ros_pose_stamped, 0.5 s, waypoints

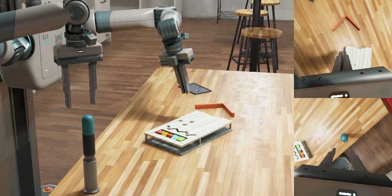R 502 -493 263, 0 0 -100, -72 -70 0, 62. L 649 113 129, 23 16 -96, 96 -21 20, 6. Base. Camera 1136 -1682 720, -32 89 -32, 94 34 -1
right_pose: {position: {x: 0.5017, y: -0.4925, z: 0.2627}, orientation: {x: 0.921, y: -0.389, z: 0.000, w: 0.001}}
right_gripper: {position: 0.0618}
left_pose: {position: {x: 0.6492, y: 0.1126, z: 0.1287}, orientation: {x: 0.764, y: 0.630, z: 0.142, w: 0.012}}
left_gripper: {position: 0.0058}
base: {forward: 0.0000, left: 0.0000, turn_left: 0.000}

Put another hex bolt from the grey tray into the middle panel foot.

right_pose: {position: {x: 0.5017, y: -0.4926, z: 0.2628}, orientation: {x: 0.921, y: -0.389, z: 0.000, w: 0.001}}
left_pose: {position: {x: 0.6759, y: -0.0124, z: 0.1110}, orientation: {x: 0.795, y: 0.545, z: 0.250, w: -0.095}}
left_gripper: {position: 0.0000}
base: {forward: -0.0002, left: 0.0000, turn_left: 0.000}
